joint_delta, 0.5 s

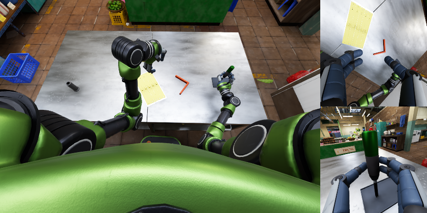R joints 36 2 83 93 -56 -4, 634 -456 894, 94 -33 -2, -33 -94 -1, 23, tips 0 -21 145, 12 19 146, -12 19 146. L joints -20 19 143 16 -102 164, 491 42 1129, 35 -13 -93, 65 -68 34, 50, tips 0 34 145, 12 -33 146, -12 -33 146. Torso joints 597. Base. Camera 89 2 1577, 36 2 -93, 6 -100 0

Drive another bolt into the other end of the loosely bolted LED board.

R500505481513499476485t500522491i500483493m500483493 L500500500500500500501t500500500i500500500m500501500 B500500500
